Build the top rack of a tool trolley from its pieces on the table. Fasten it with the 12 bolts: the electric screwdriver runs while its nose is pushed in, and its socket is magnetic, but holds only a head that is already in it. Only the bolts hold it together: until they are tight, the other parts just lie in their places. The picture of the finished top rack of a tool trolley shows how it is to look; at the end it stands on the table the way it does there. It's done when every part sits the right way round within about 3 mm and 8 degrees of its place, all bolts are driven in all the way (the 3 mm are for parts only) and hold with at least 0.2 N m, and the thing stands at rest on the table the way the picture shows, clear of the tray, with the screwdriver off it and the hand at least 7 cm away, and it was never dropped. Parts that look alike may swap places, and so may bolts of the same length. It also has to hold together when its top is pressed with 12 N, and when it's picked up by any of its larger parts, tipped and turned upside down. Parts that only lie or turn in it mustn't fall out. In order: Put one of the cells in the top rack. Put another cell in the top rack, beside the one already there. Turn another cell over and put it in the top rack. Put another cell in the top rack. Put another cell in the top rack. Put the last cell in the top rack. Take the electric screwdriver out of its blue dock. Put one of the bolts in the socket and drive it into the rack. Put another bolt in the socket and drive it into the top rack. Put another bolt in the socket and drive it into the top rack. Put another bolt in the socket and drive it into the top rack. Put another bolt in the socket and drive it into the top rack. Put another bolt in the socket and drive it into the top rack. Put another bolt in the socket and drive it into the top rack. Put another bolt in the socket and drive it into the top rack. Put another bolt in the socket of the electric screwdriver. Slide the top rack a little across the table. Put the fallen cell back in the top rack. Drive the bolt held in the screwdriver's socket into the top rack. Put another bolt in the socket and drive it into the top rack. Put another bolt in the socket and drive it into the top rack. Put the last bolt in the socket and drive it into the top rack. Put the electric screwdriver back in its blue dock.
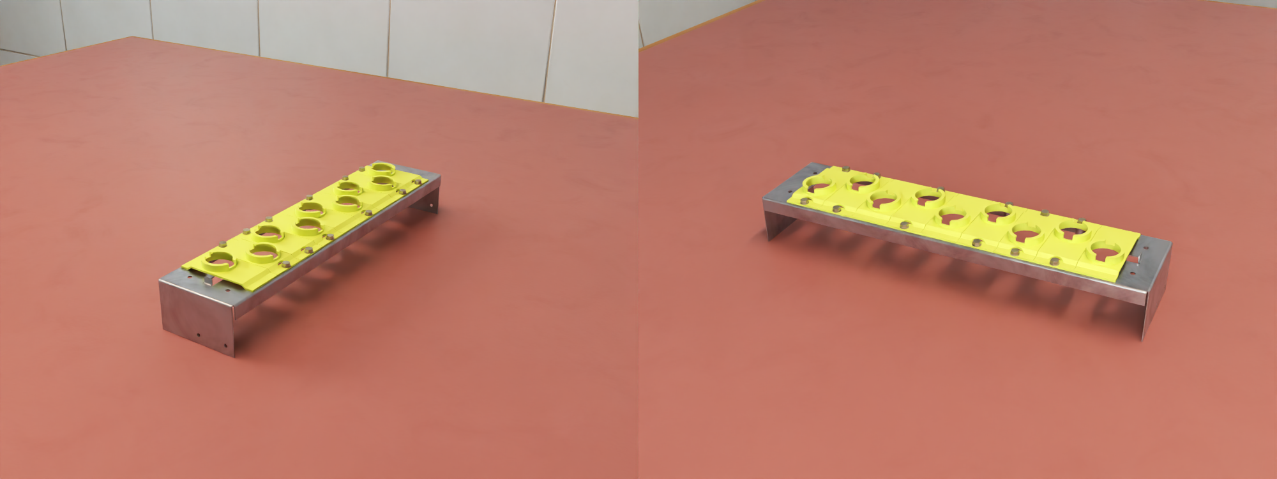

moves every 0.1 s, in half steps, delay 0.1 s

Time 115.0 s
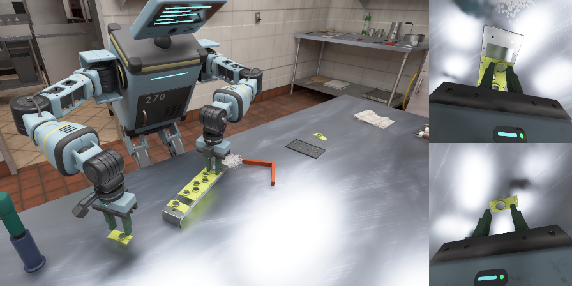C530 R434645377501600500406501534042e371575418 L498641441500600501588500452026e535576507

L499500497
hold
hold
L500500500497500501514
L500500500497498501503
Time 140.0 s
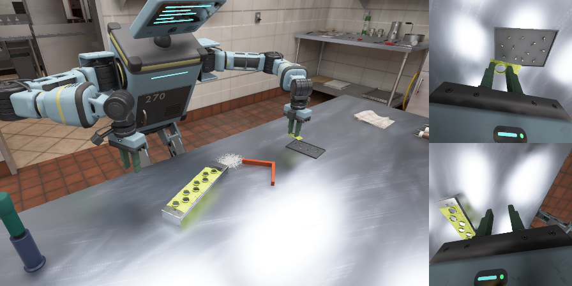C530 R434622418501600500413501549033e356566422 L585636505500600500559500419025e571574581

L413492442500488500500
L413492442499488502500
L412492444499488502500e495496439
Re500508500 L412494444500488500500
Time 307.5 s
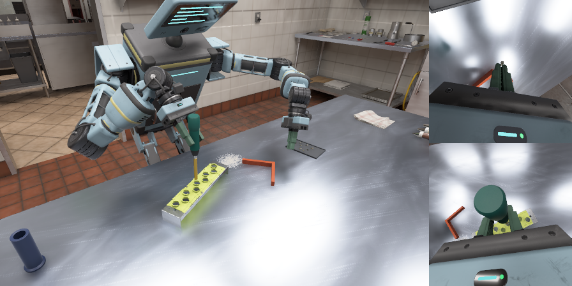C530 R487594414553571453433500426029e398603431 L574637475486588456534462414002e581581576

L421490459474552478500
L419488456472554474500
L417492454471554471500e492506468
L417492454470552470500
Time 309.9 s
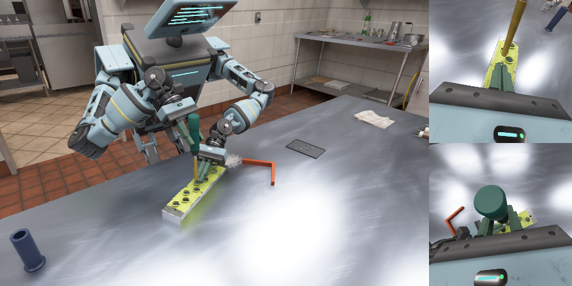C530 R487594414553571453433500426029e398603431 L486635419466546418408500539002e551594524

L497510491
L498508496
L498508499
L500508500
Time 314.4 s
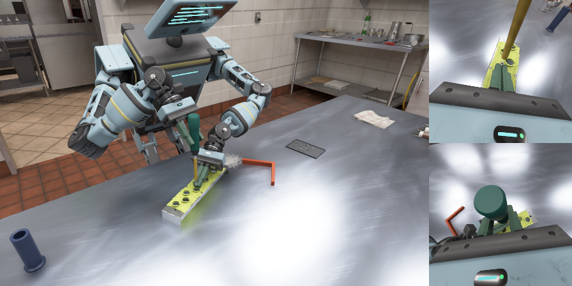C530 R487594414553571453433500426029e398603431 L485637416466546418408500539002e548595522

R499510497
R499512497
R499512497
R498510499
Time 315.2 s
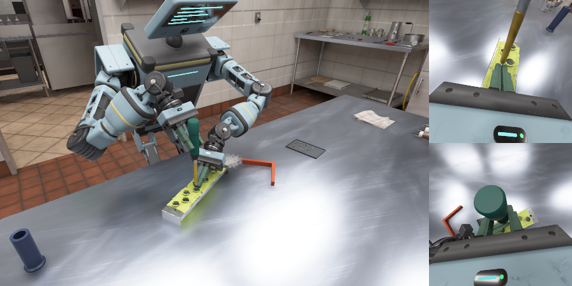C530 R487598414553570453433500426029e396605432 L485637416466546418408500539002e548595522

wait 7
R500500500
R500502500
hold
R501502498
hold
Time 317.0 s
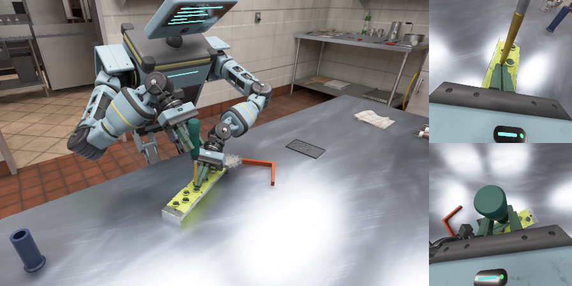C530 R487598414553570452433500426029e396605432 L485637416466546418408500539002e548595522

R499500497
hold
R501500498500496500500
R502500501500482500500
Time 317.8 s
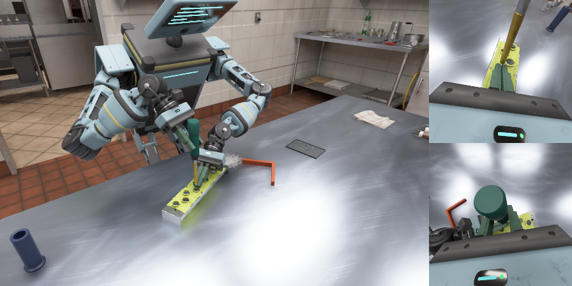C530 R487598414561570464449501414029e391605432 L485637416466546418408500539002e548595522

R501502503500464500500
R501500503500466500500
R501502503500466500500
R501502503500464500500
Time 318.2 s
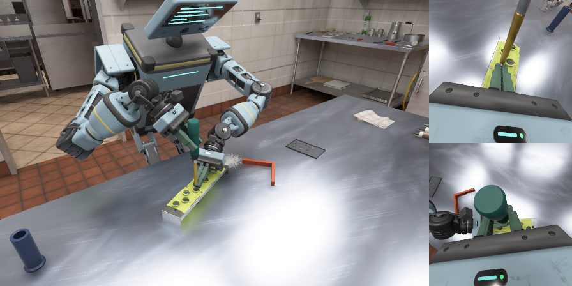C530 R487598415569570482474500403029e387605432 L485637416466546418408500539002e548595522

R501500503500466500500
R501500503499466502500
R501500503499464502500
R501500503500464500500
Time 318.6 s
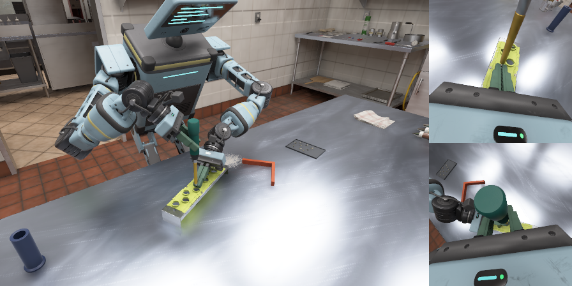C530 R487598416571570501501500400029e387604432 L485637416466546418408500539002e548595522

R499500502500466500500
R499500502500466500500
R499500502500466500500
R499500502500466500500
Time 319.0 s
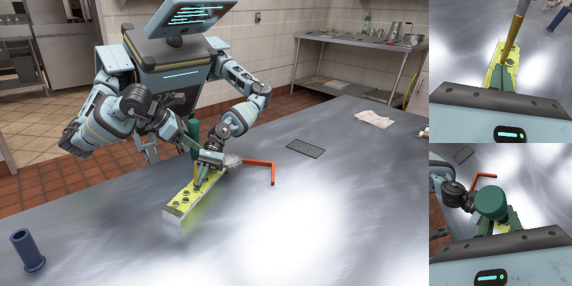C530 R487598417568570520528500404029e391603431 L485637416466546418408500539002e548595522

R498500503500464500500
R498500503500464500500
R499500502500470500500
R500500500500484500500
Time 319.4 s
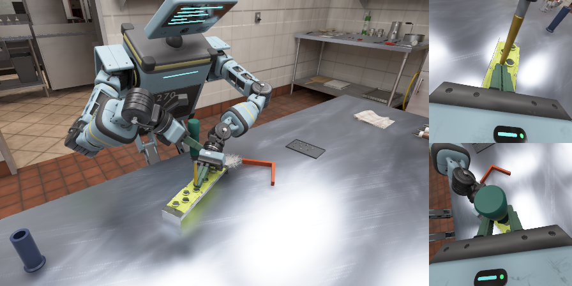C530 R487599417560570538553500415029e397600430 L485637416466546418408500539001e548595522

R500502500500498500500
R500502500500506500500
R499502497500512500500
R499502497500512500500
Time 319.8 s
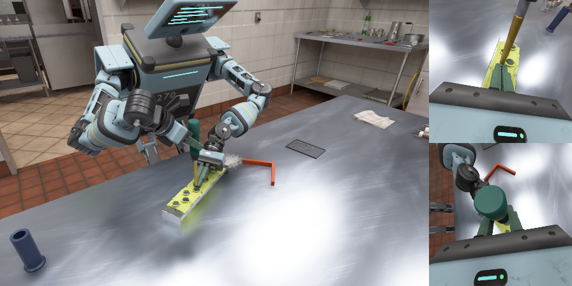C530 R487599418558570541557500418029e398600430 L485637416466546418408500539001e548595522

R501502498500510500500
hold
hold
hold
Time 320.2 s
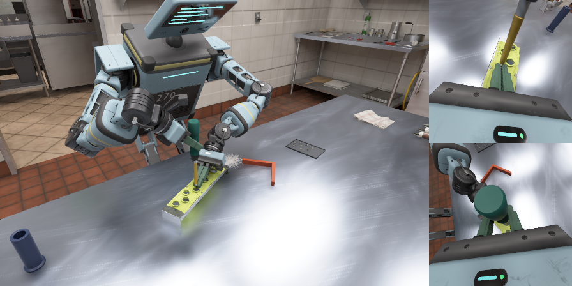C530 R487599417561570537552500414029e397601430 L485637416466546418408500539001e548595522

hold
hold
hold
Re530530513
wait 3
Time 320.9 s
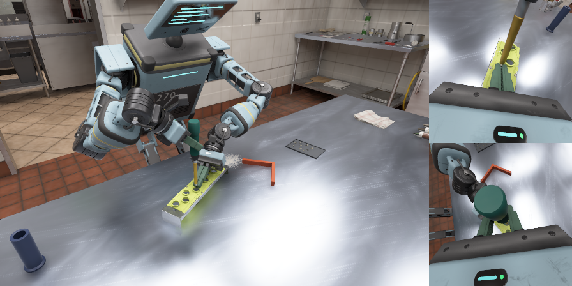C530 R487599417561570537552500414029e400604431 L485637416466545418408500539001e548595522

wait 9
L501504503
L501500503
hold
L500502500500500500515
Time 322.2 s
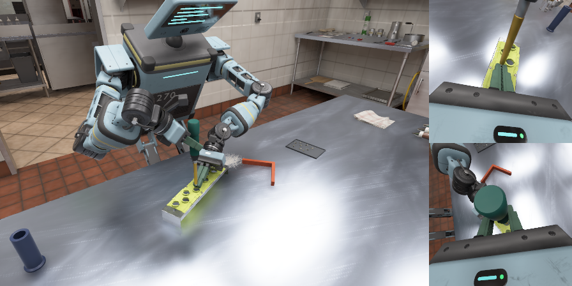C530 R487599417561570537552500414029e400604432 L485637416466546418408500539001e548595522

L500502500500500500507
hold
L499504502
hold
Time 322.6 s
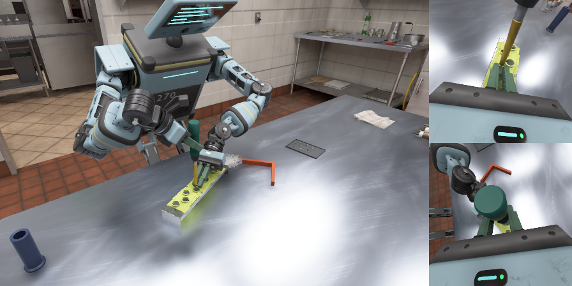C530 R487599417561570537552500414029e400604432 L485637416466546418408500539007e548595522

R500494500
R501490498
R498486496
R497484493500504500500
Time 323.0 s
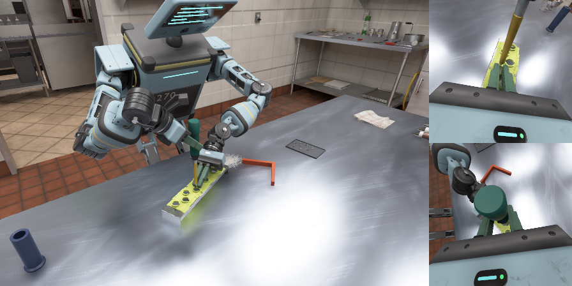C530 R487598417561570537552500414029e401604431 L485637416466546418408500539007e548595522

R499486483499518502500 L502506501
R502490475498534503500
R502496472498546503500 L502508501
R503502471499554502500 L500510500
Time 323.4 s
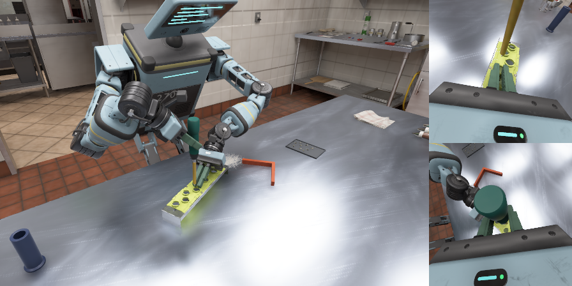C530 R487596413565572524535500406029e399603431 L485637416465546418408500539007e548595522

R503506471501554498500
R503510473502548494500
R502518482501530496500 L502510501
R502524494501512498500
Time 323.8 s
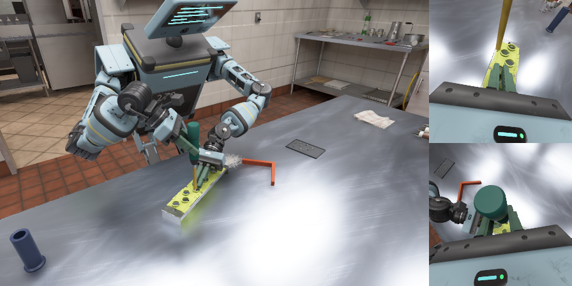C530 R488598407571571499498500400029e394606432 L484637416465545418408500539007e548596522

R501522498500504500500
R501514498
R501506498
R500502500
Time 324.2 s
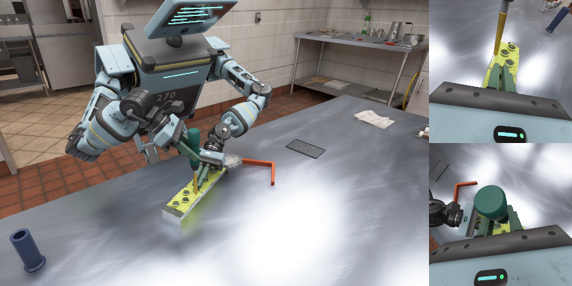C530 R488602407571571496495500400029e392609434 L484637416465545418408500539007e548596522

hold
hold
hold
hold
hold
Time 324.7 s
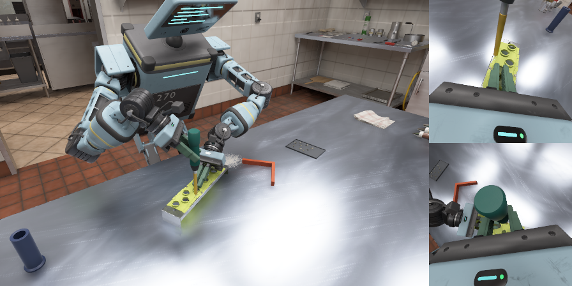C530 R488602407571571497495500400029e392609434 L485637416465545418408500539007e548596522

hold
hold
hold
hold
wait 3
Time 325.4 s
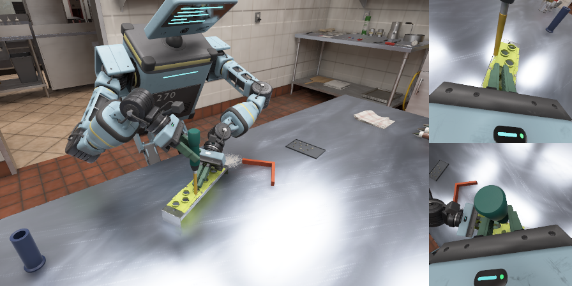C530 R488602407571571497495500400029e392609434 L485637416465545418408500539007e548596522

hold
hold
hold
hold
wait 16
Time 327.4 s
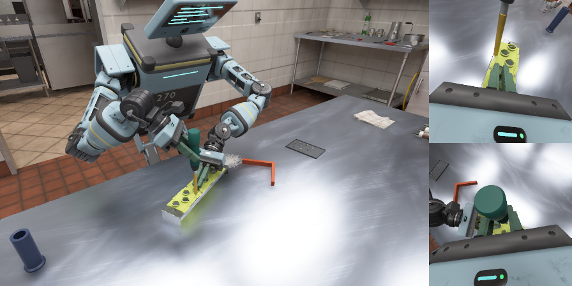C530 R488602407571571497495500400029e392609434 L485637416465545418408500539007e548596522

R501500498
R501504498
R501508498
R500510500
R500506500
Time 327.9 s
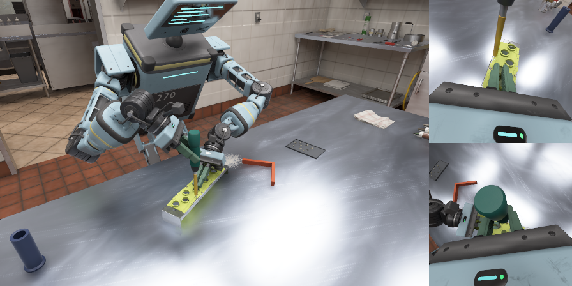C530 R488603407571571497495500400029e392609434 L485637416465545418408500539007e548596522

hold
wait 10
R500500500
R500502500
hold
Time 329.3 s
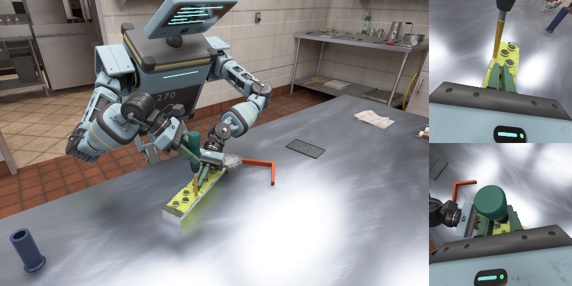C530 R488604407571571497495500400029e392610434 L485637416465545418408500539007e548596522

R501502498
R502502497
R501502498
R502502501
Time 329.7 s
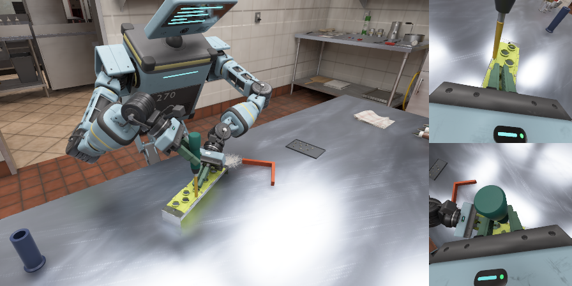C530 R488604407571571497495500400029e392610434 L485637416465545418408500539007e548596522

R501500503
R499500502
R497500501
R497502498
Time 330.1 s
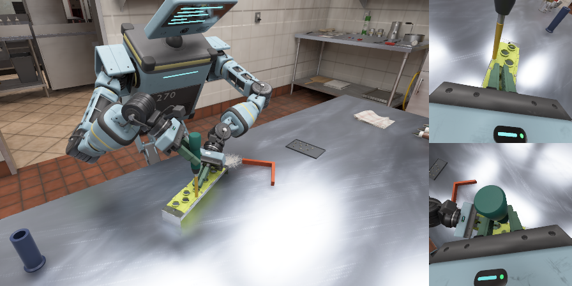C530 R488605407571571497495500400029e392610434 L485637416465545418408500539007e548596522

hold
R499502497
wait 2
R500502500
hold
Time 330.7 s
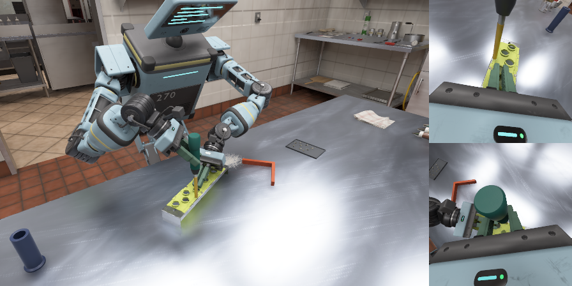C530 R488605407571570497495500400029e391610435 L485637416465545418408500539007e548596522

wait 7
R501502498
hold
R504500498
R505500496
R504500493
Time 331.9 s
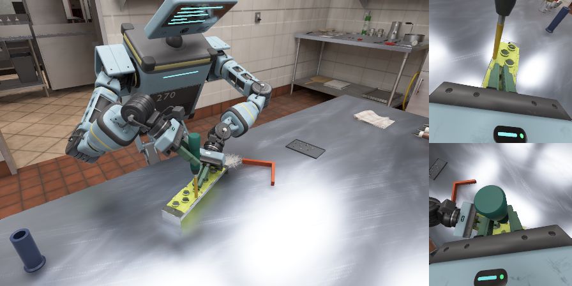C530 R488605407571571497495500400029e392610435 L485637416465545418408500539007e548596522

R504498498
R502498501
R499500502
R497500501
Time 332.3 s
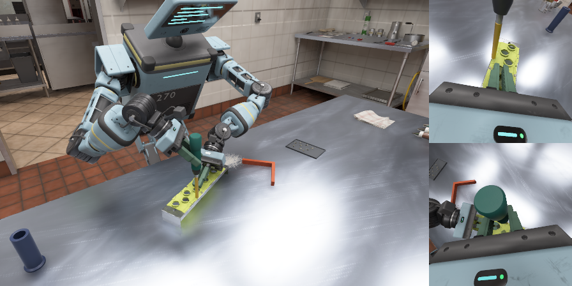C530 R489605406571571497495500400029e392610434 L484637416465545418408500539007e548596522

R496500499
R498500496
hold
R502500497
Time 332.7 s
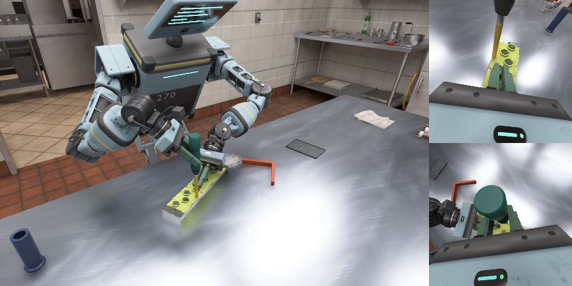C530 R488605406571570497495500400029e392610435 L485637416465545418408500539007e548596522

hold
R501502498
hold
R500500500
hold
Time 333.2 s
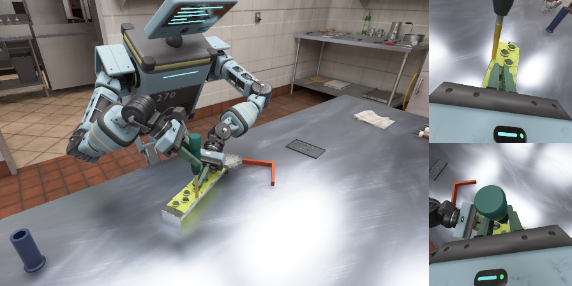C530 R489605406571571497495501400029e392610435 L485637416465545418408500539007e548596522

hold
R499500497
hold
hold
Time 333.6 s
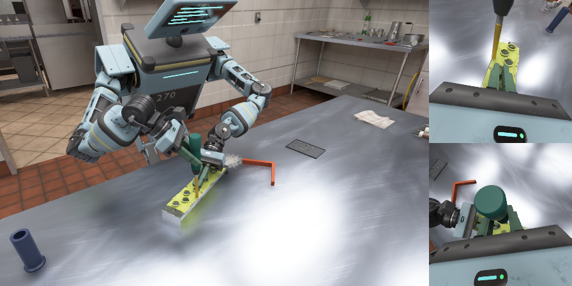C530 R489605406571570497495501400029e392610435 L485637416465545418408500539007e548596522

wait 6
R498504499
R498506499
R501508498
R501510498
hold
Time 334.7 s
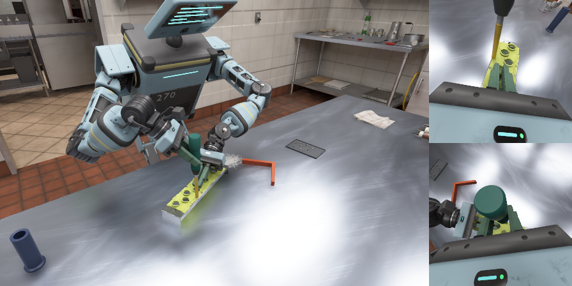C530 R489605407571570497495501400029e392611435 L485637416465545418408500539007e548596522

R499510497
hold
R501510498
hold
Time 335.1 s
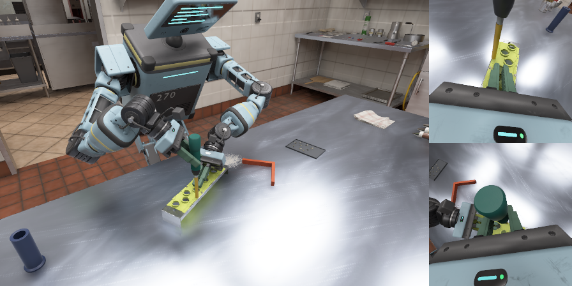C530 R488606407571570497495501400029e392611435 L485637416465545418408500539007e548596522

R501510498
hold
R502512497
hold
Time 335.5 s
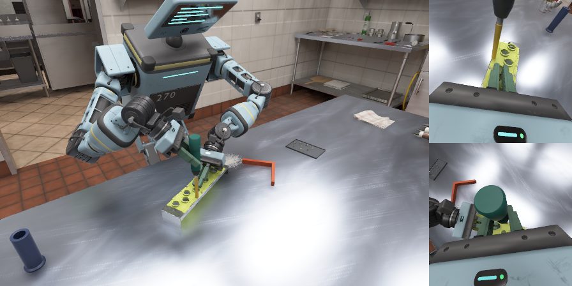C530 R489606407571570497495500400029e391611435 L485637416465545418408500539007e548596522

hold
hold
hold
R501510498
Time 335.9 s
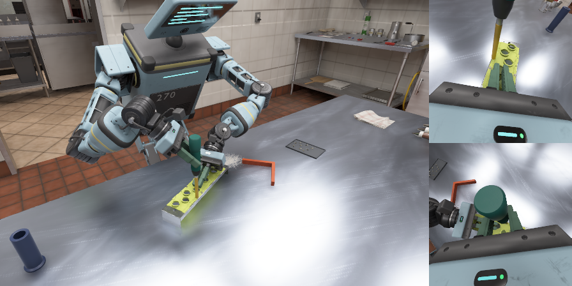C530 R489606406571570497495501400029e392611435 L485637416465545418408500539007e548596522

hold
hold
hold
hold
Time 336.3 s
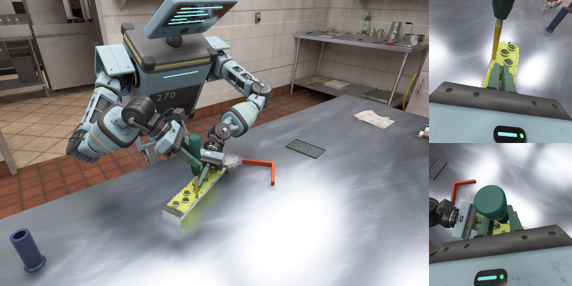C530 R489606407571570497495500400029e392611435 L485637416465545418408500539007e548596522

R501512498
hold
hold
hold
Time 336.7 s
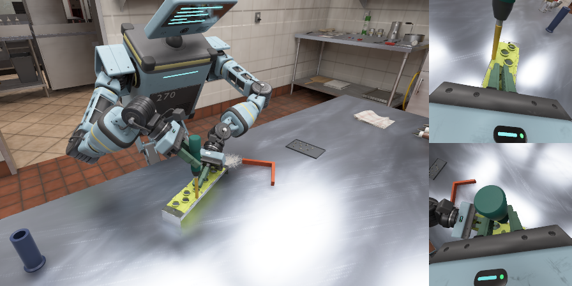C530 R489607407571570497495500400029e391611435 L485637416465545418408500539007e548596522

hold
hold
hold
hold
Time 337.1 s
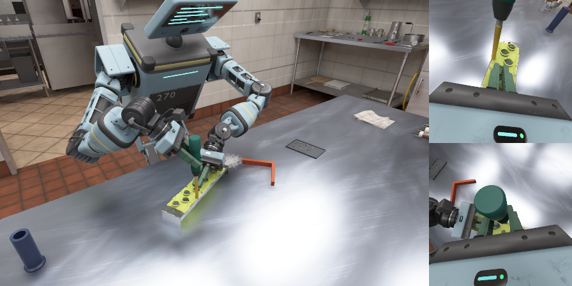C530 R489607407571570497495500400029e391611435 L485637416465545418408500539007e548596522

hold
R502512497
hold
R501510498
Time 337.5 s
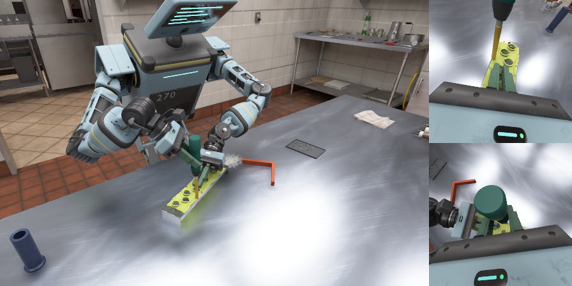C530 R489607407571570497495500400029e391611435 L485637416465545418408500539007e548596522

hold
hold
hold
R502512497
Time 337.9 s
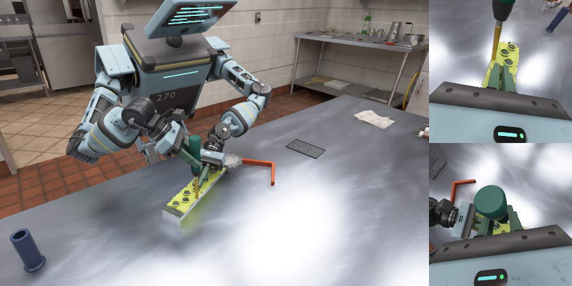C530 R489607407571570497495500400029e391611435 L485637416465545418408500539007e548596522

hold
hold
R501510498
hold
